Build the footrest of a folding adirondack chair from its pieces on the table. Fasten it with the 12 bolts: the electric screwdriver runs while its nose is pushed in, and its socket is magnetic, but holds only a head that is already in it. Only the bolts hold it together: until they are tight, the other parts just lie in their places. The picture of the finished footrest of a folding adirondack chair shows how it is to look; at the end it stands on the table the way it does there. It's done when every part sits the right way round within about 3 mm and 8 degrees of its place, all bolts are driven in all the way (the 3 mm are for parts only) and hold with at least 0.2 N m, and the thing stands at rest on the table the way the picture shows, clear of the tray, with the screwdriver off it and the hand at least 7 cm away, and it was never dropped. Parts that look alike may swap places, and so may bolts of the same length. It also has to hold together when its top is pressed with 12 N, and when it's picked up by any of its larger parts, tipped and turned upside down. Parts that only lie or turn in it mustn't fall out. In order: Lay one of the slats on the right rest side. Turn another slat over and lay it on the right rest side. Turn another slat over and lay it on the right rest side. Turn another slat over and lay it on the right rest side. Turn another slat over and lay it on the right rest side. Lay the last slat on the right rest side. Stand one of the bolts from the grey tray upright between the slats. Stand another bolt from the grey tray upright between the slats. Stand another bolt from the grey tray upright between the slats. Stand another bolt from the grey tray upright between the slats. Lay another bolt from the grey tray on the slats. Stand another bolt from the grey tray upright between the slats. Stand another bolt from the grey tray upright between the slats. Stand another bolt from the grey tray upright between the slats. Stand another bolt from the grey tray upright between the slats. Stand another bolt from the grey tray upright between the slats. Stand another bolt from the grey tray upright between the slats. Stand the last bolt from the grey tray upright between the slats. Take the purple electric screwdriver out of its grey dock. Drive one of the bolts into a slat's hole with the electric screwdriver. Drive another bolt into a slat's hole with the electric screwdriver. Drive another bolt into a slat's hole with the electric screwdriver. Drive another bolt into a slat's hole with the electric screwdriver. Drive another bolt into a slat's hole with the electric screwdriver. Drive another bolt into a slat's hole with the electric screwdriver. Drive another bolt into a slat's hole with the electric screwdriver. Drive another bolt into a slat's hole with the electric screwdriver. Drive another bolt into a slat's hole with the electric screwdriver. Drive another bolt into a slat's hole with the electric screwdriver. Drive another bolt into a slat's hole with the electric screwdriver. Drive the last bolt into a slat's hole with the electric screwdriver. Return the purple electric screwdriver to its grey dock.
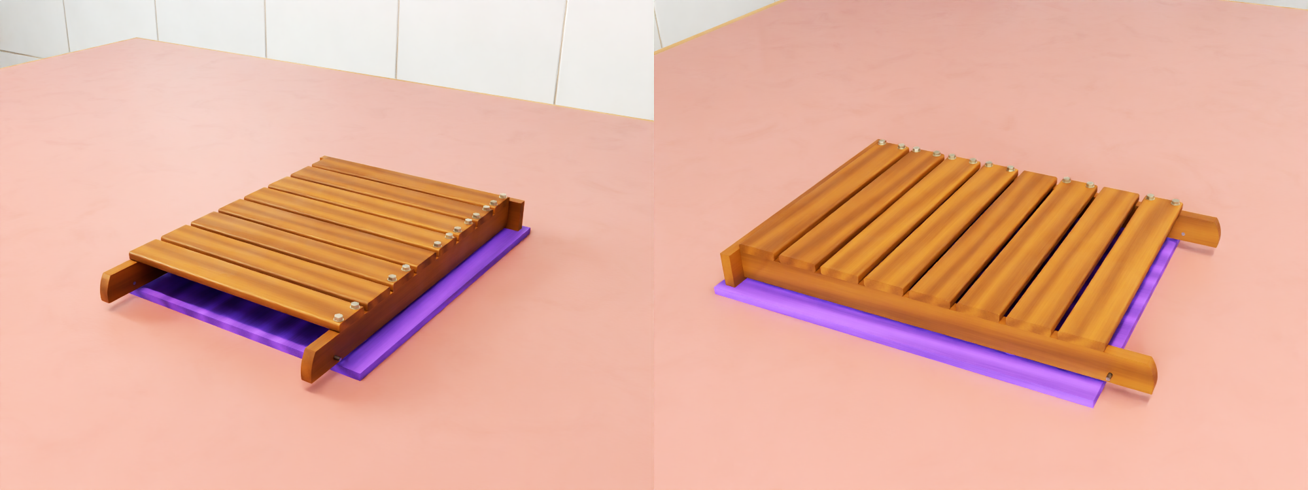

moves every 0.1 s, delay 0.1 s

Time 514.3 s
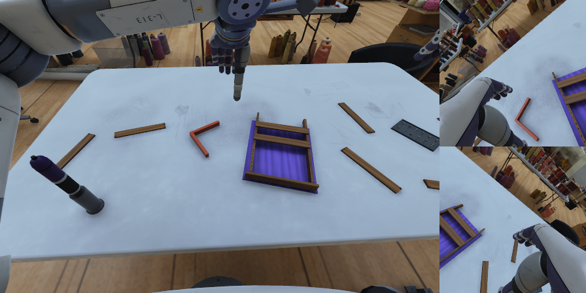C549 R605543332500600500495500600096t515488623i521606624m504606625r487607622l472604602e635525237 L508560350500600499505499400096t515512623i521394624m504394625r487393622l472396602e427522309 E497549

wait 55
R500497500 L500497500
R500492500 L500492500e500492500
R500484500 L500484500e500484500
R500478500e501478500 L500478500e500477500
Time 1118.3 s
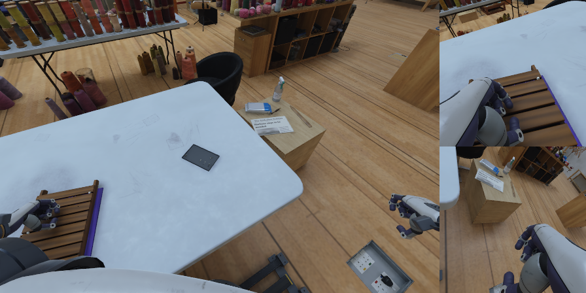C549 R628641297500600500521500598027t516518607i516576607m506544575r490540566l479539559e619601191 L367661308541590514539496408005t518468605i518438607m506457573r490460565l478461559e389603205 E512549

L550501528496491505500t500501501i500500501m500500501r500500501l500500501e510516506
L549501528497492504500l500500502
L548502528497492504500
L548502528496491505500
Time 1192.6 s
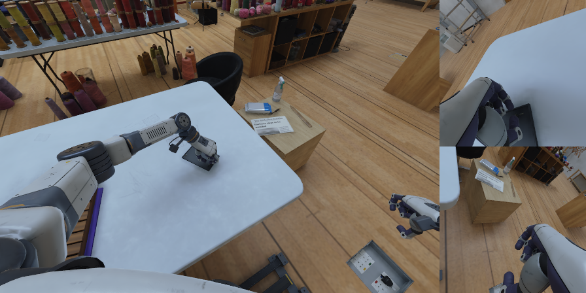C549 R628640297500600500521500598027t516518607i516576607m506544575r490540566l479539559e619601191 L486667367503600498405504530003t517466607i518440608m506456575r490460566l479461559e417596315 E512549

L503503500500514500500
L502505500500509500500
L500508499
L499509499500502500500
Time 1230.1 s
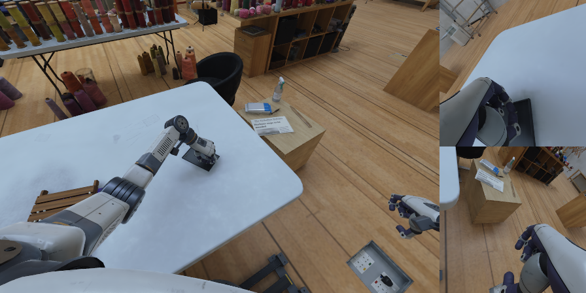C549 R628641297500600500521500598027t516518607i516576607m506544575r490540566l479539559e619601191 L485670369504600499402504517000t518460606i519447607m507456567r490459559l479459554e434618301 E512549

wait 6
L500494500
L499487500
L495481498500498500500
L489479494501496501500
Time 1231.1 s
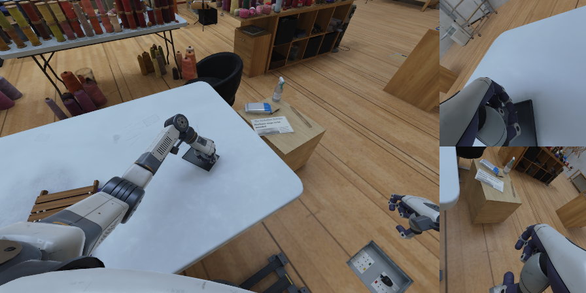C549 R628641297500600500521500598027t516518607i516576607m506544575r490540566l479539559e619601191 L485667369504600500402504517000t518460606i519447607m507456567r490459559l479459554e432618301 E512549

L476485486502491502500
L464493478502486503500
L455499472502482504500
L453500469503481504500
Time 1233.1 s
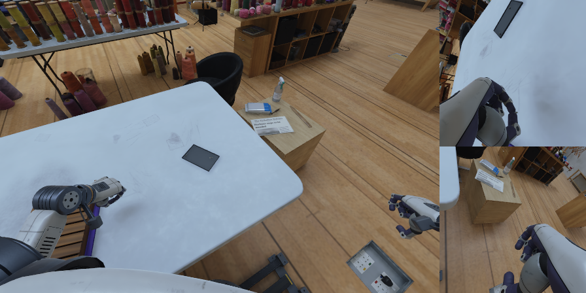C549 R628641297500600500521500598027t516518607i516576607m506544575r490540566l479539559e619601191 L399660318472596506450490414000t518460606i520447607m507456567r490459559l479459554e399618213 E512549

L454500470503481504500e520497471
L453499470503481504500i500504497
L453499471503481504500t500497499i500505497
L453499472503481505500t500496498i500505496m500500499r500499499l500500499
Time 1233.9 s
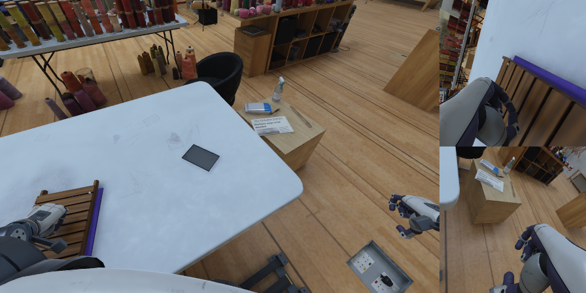C549 R628641297500600500521500598027t516518607i516576607m506544575r490540566l479539559e619601191 L364660296461592497497495400000t518460606i519448607m507455565r490458558l478459552e411616199 E512549

L466500480502486503500
L472500484501489503500m500501502
L480500490501492502500r500501501
L486500493501494502500
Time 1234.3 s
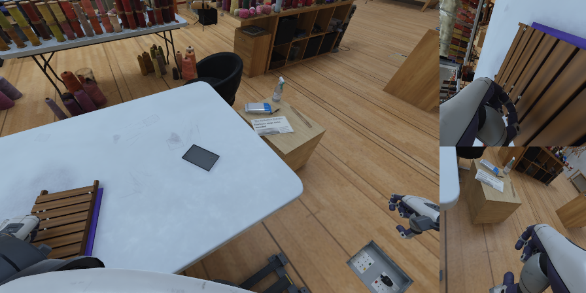C549 R628641297500600500521500598027t516518607i516576607m506544575r490540566l479539559e619601191 L349660288459591491517499402000t518460606i519448607m507456566r490458559l478459553e414617198 E512549

L492498496
L496499498500498501500
L498500499
hold
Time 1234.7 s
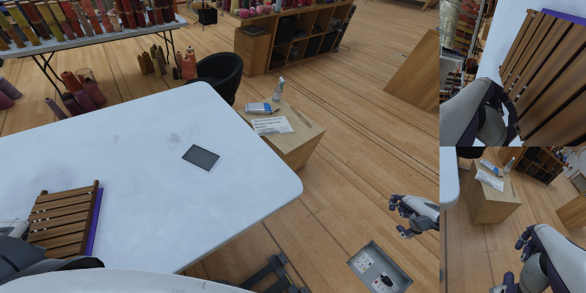C549 R628641297500600500521500598027t516518607i516576607m506544575r490540566l479539559e619601191 L345659286458590490523500403000t518460606i519448607m507456567r490459559l478459553e415618199 E512549

hold
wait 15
L500501500
L500505499
L500509499500499500500
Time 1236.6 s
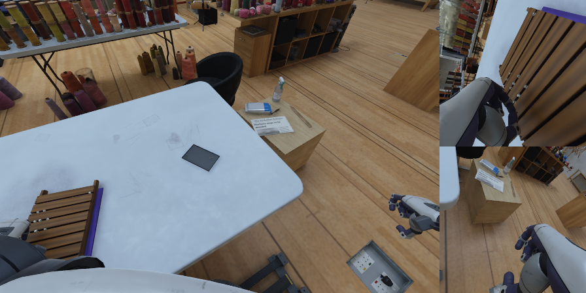C549 R628641297500600500521500598027t516518607i516576607m506544575r490540566l479539559e619601191 L345659285457590490523500403000t518460606i519448607m507456567r490459559l478459553e415618199 E512549

L500511499
L500509500
L500506500
L500503499
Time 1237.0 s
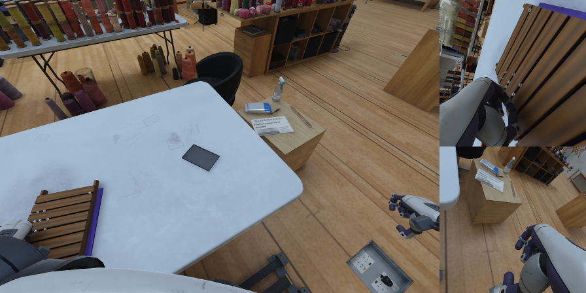C549 R628641297500600500521500598027t516518607i516576607m506544575r490540566l479539559e619601191 L345663285458590489524500403000t518460606i519448607m507456567r490459559l478459553e416619199 E512549

hold
Lt500498499i500503498
Lt500499500i500501500
Lt500502500i500499500
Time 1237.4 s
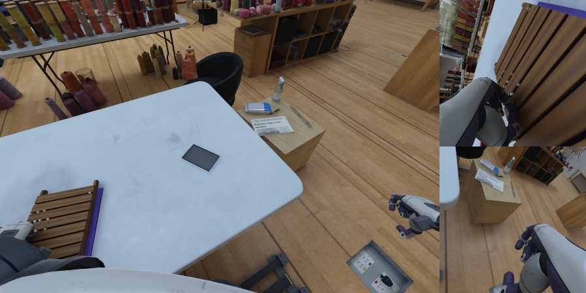C549 R628641297500600500521500598027t516518607i516576607m506544575r490540566l479539559e619601191 L345664285458590489524500403000t518460606i519448608m507456567r490459559l478459553e416619199 E512549

Lt500504500i500496500
Lt500507500i499492500m500500501r500500501l500500501
Li499492500m500501503r500501503
Lm500500505r500502503l500500503
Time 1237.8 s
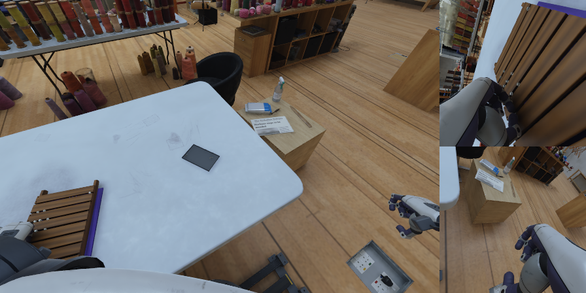C549 R628641297500600500521500598027t516518607i516576607m506544575r490540566l479539559e619601191 L345664285458590489524500403001t518465606i519442607m507456568r490459560l478459554e416619199 E512549

Lm500500505r500502503l500500502
Lr500500502l501502503
Lm500500502r500500502l501502503
Ll500500502
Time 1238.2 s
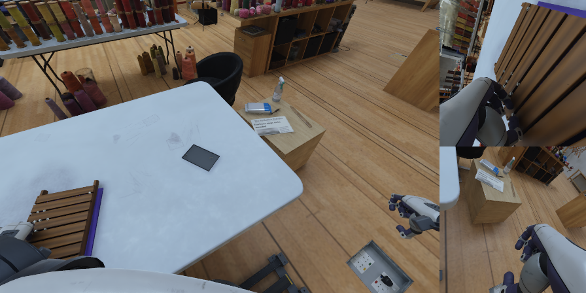C549 R628641297500600500521500598027t516518607i516576607m506544575r490540566l479539559e619601191 L345664285458590489524500403005t518467606i518438607m507457573r490461564l479461558e416619199 E512549

Lr500500502l500500502
Lr500499501
Lr500499501
hold
hold
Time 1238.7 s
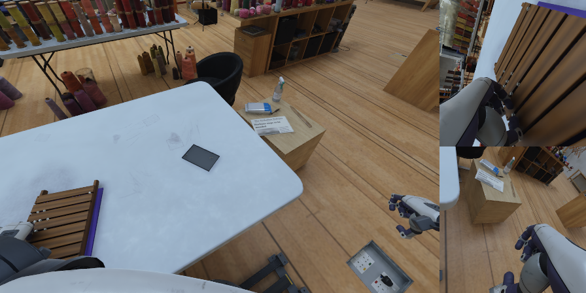C549 R628641297500600500521500598027t516518607i516576607m506544575r490540566l479539559e619601191 L345664285458590489524500403005t518467606i518438607m507457574r490460566l479461560e416619199 E512549

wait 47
L499499500t500502500i500498500
L499496501
L501491502t500502500e501502502
L506487504501499499500
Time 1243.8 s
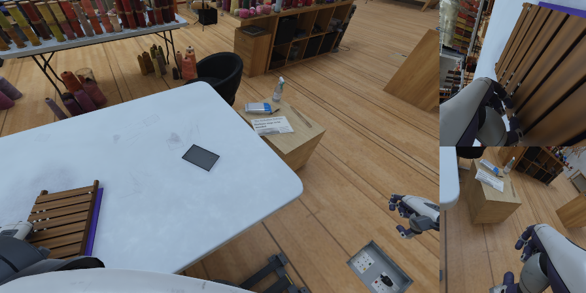C549 R628641297500600500521500598027t516518607i516576607m506544575r490540566l479539559e619601191 L345662285458590489524500403008t518469606i518437607m507457574r490460566l479461560e416619199 E512549

L514488510501497499500
L527493520502495498500
L539499528502493497500i500501500e514515515
L545501531503492496500e505509512
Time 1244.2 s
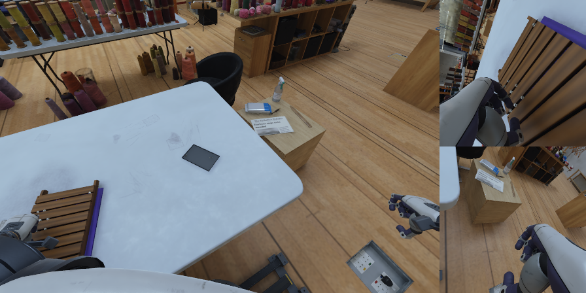C549 R628641297500600500521500598027t516518607i516576607m506544575r490540566l479539559e619601191 L352659290460591489529501404008t518470606i518436608m507457574r490460566l479461560e419622202 E512549

L545501531503491496500t500499500e496504509
L545501531503491496500e491503511
L545501531503492496500e488503514
L546502532503492495500e486504518
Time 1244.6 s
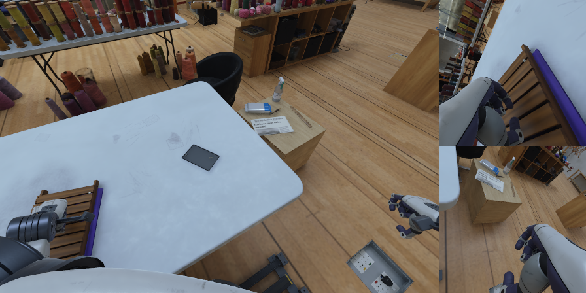C549 R628641297500600500521500598027t516518607i516576607m506544575r490540566l479539559e619601191 L370660303466593488540503408007t518469606i518437608m507457574r490460566l479461560e419625207 E512549

L547502532503492495500t500499500i500501500e490508524
L547502531503491496500t500497499i500503499m500500499r500500498l500500498e505515530
L547501530503491496500t500499500i500501500m500500501r499500500l501500500e508516532
L548501530503492496500r500500501e512516534
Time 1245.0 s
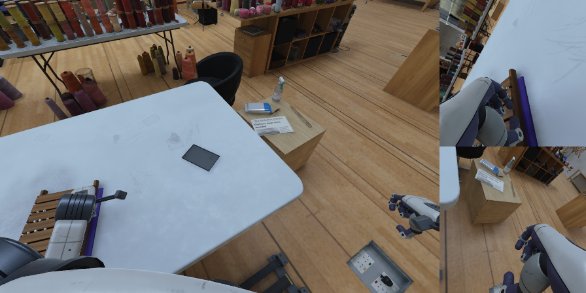C549 R628641297500600500521500598027t516518607i516576607m506544575r490540566l479539559e619601191 L389661315473596489551504414004t518467606i518439607m507457573r490460565l478461559e417628215 E512549

L546500530503492496500l500500501e510514535
L547501530503492495500e507511538
L546500530503492496500e509510540
L547501531503492496500e509508542
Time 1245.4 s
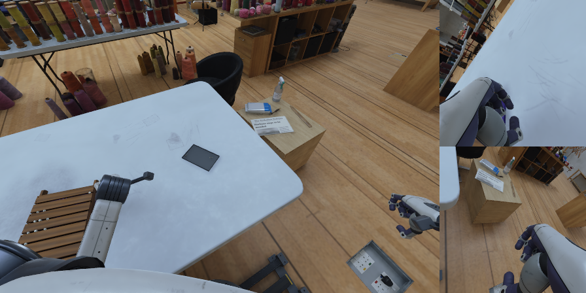C549 R628641297500600500521500598027t516518607i516576607m506544575r490540566l479539559e619601191 L410661328480597490561505421005t518468606i518438607m507457574r490460566l478461560e421635233 E512549

L548501531503491496500e516508542
L547501531503491495500e514505543
L546501530503492495500e519504542
L545501530503492496500e516501542
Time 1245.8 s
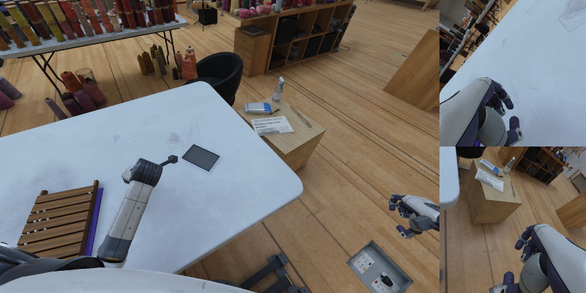C549 R628641297500600500521500598027t516518607i516576607m506544575r490540566l479539559e619601191 L426661339486599492570504428005t518468606i518438607m507457574r490460566l478461560e426637246 E512549

L545502530503492496500e522499541
L545502531503492496500
L546503531503492495500
L548502530503492496500
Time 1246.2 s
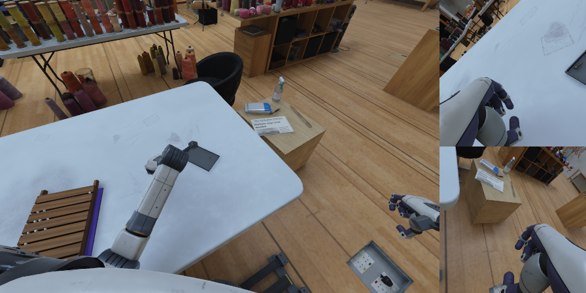C549 R628641297500600500521500598027t516518607i516576607m506544575r490540566l479539559e619601191 L447662353493600495578502438005t518468606i518438607m507457574r490460566l478461560e439637265 E512549

L546501529503492496500
L543499527503492496500
L537499524502493497500e527489526
L531500519502495497500e514489524
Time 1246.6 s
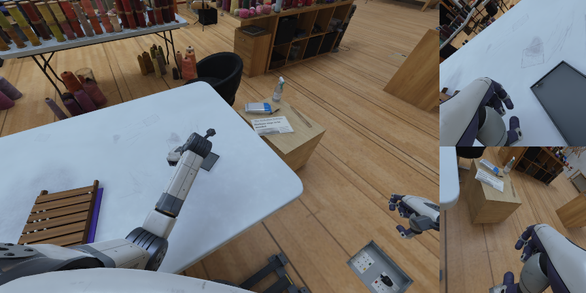C549 R628641297500600500521500598027t516518607i516576607m506544575r490540566l479539559e619601191 L462662362498600497584500446005t518468606i518438607m507457574r490460566l478461560e451634273 E512549

L523501515502496498500e506491520
L515501511
L509501507501498499500
L506500504
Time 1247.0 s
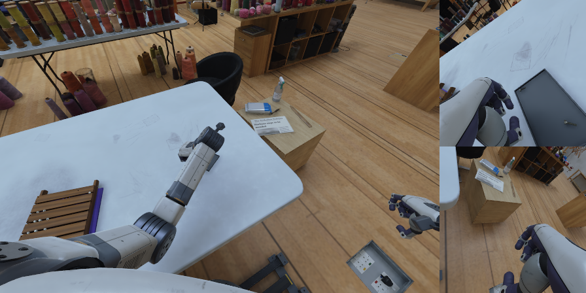C549 R628641297500600500521500598027t516518607i516576607m506544575r490540566l479539559e619601191 L471663368500600499587500450005t518468606i518438607m507457574r490460566l478461560e456630282 E512549

L503500502
hold
hold
L500500500
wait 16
L501500501500502500500
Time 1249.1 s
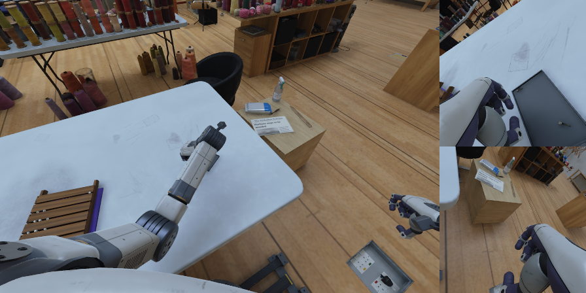C549 R628641297500600500521500598027t516518607i516576607m506544575r490540566l479539559e619601191 L472663369500600499587499451005t518468606i518438607m507457574r490460566l478461560e457630283 E512549

L503501502500505500500
L506502504500510500500
L510504505501516500500
L512505506501521500500e483502499
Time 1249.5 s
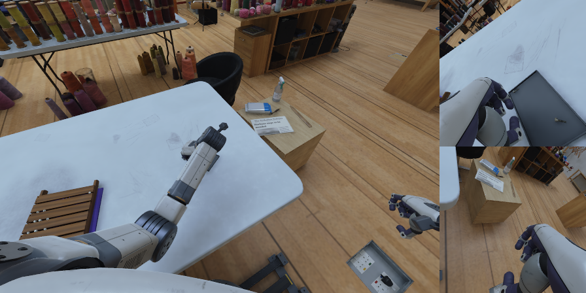C549 R628641297500600500521500598027t516518607i516576607m506544575r490540566l479539559e619601191 L474664370500600500580500440005t518468606i518438607m507457574r490460566l478461560e455630282 E512549

L513505507501523500500e473500505
L514505508501524500500e467496511
L514505508501524500500e465493514
L514505507501524500500e468492513
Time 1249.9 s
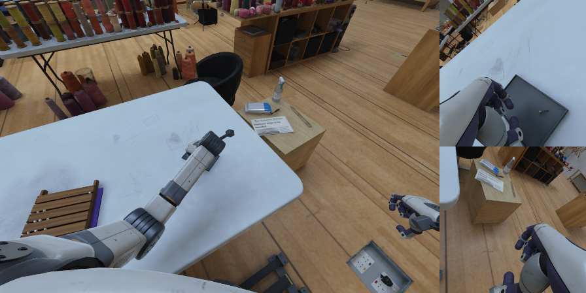C549 R628641297500600500521500598027t516518607i516576607m506544575r490540566l479539559e619601191 L480666373499600501557501418005t518468606i518438607m507457574r490460566l478461560e444629285 E512549

L513504507501524500500
L514504507500524500500
L514504507500523500500
L513504507501520500500
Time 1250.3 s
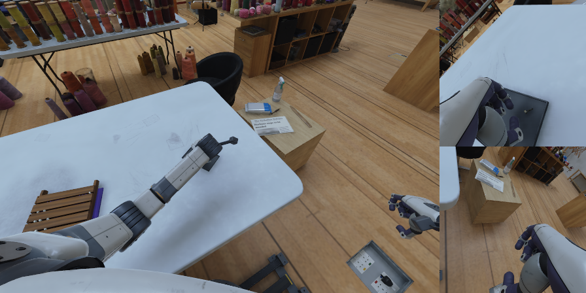C549 R628641297500600500521500598027t516518607i516576607m506544575r490540566l479539559e619601191 L484667376499600502532502405005t518468606i518438607m507457574r490460566l478461560e438628288 E512549

L511504506501517500500
L507505504501513499500
L504508502500508499500
L502510501
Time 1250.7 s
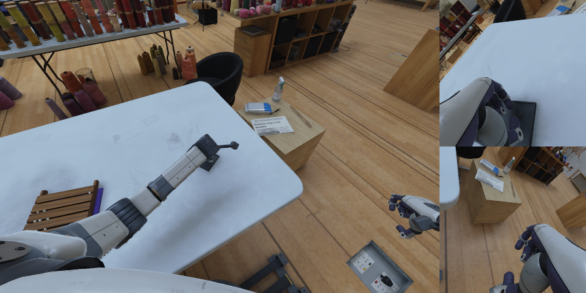C549 R628641297500600500521500598027t516518607i516576607m506544575r490540566l479539559e619601191 L488670378500600503510503401005t518468606i518438607m507457574r490460566l478461560e434626289 E512549

L501510500500501500500
L501508500
L500506500
L500504500t500499500
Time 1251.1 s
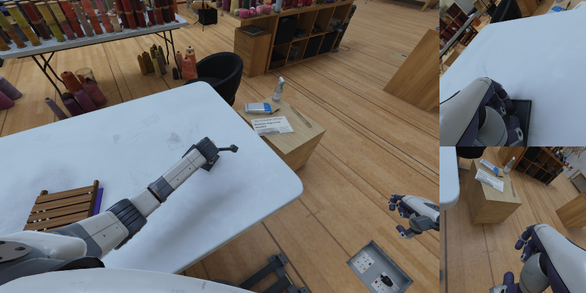C549 R628641297500600500521500598027t516518607i516576607m506544575r490540566l479539559e619601191 L489673378500600503509503400005t518468606i518438607m507457574r490460566l478461560e435627289 E512549

L500503500t500497499i500503499m500500498r500500498l500500499
L501504500t500495498i500505498m500500497r500500497l501500497
L500504499t500495498i501505498m500500497r500500497
L500504499t501496498i501504498m500500497r500500497l501499497
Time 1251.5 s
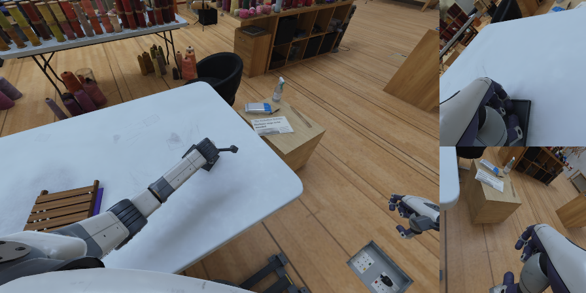C549 R628641297500600500521500598027t516518607i516576607m506544575r490540566l479539559e619601191 L489673378500600504509504400000t518463605i518441606m507457572r490460564l479461557e435627289 E512549

Lt500497499i500503499m500500497r500500497l501500497
Li500503500m500500497r500500497l500500498
Lm500500497r500500497l500500498
Lt500498500i500503500m500500497r500500497l500500498
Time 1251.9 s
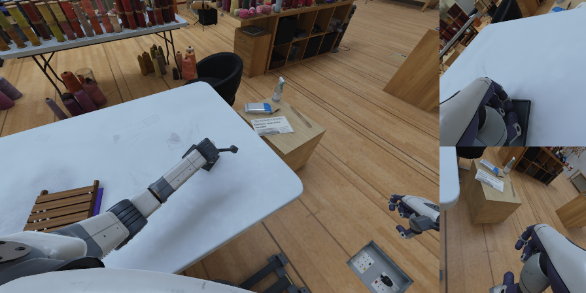C549 R628641297500600500521500598027t516518607i516576607m506544575r490540566l479539559e619601191 L489674378500600504509504400000t518460604i519444605m507457568r490460560l479460555e435627289 E512549

Lt500498500i500503500m500500497l500499498
Lt500497499m500500497r500499498l500499498
Lt500496499i500503500m500499498
Lm500499498l500499499
